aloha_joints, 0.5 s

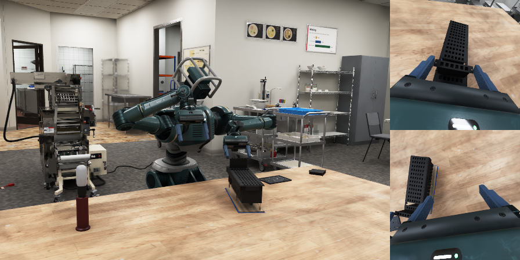R joints 131 76 -99 116 87 -98 57, 428 -384 265, 46 -17 -87, -34 -94 0, 110. L joints 94 13 -93 111 37 -61 -105, 472 -136 163, 66 -55 -51, -65 -76 0, 93. Torso joints 250. Base. Camera 1445 -1393 502, -70 70 -14, 70 71 2
[1.635, 0.223, -1.615, 1.930, 0.642, -1.066, -1.841, 0.85, 2.283, 1.333, -1.728, 2.029, 1.514, -1.704, 0.990, 1.00, 0.250, 0.000, 0.000, 0.000]

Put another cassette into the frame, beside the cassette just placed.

[1.560, 0.222, -1.669, 1.929, 0.523, -1.041, -1.806, 0.73, 2.283, 1.334, -1.728, 2.029, 1.514, -1.704, 0.990, 1.00, 0.250, 0.000, 0.000, 0.000]
